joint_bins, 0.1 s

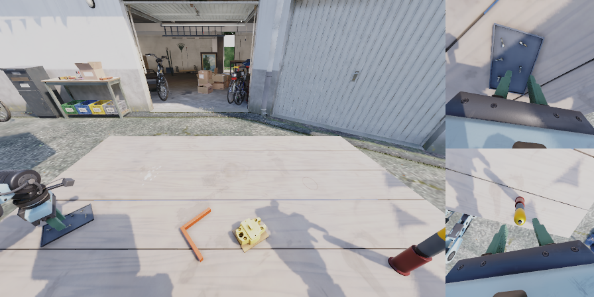R joints 109 90 -64 103 94 -107 -15, 384 -547 265, 0 0 -100, 47 -88 0, 52. L joints 97 69 -83 67 -92 76 -49, 502 589 42, 0 0 -100, -73 -68 0, 34. Torso joints 400. Base. Camera 205 0 563, 83 0 -56, 0 -100 0

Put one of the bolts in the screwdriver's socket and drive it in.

124 130 125 130 127 135 128 140 128 128 128 128 128 128 128 79 128 128 128 128
